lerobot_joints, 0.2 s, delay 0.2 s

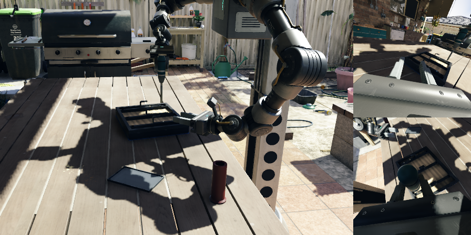R joints 75 47 -112 128 -19 -11 -117, 369 -81 223, 4 76 -64, 100 -5 0, 36. L joints -21 59 -55 102 45 32 -140, 312 323 131, 81 -58 -2, -58 -81 1, 40. Torso joints 845. Base. Camera 407 1458 543, -7 -94 -34, -100 7 2
{"right_j1.pos": 75.0, "right_j2.pos": 47.1, "right_j3.pos": -111.6, "right_j4.pos": 128.3, "right_j5.pos": -19.1, "right_j6.pos": -11.3, "right_j7.pos": -117.4, "right_grip.pos": 33, "left_j1.pos": -21.2, "left_j2.pos": 59.3, "left_j3.pos": -55.5, "left_j4.pos": 101.6, "left_j5.pos": 44.8, "left_j6.pos": 32.0, "left_j7.pos": -139.9, "left_grip.pos": 37, "t1.pos": 844.9, "forward.pos": 0.0, "left.pos": 0.0, "turn_left.pos": 0.0}

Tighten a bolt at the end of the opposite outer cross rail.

{"right_j1.pos": 74.2, "right_j2.pos": 47.9, "right_j3.pos": -112.1, "right_j4.pos": 128.7, "right_j5.pos": -19.5, "right_j6.pos": -9.5, "right_j7.pos": -120.5, "right_grip.pos": 24, "left_j1.pos": -21.2, "left_j2.pos": 59.2, "left_j3.pos": -55.4, "left_j4.pos": 101.5, "left_j5.pos": 44.8, "left_j6.pos": 32.1, "left_j7.pos": -139.8, "left_grip.pos": 37, "t1.pos": 845.0, "forward.pos": 0.0, "left.pos": 0.1, "turn_left.pos": 0.0}
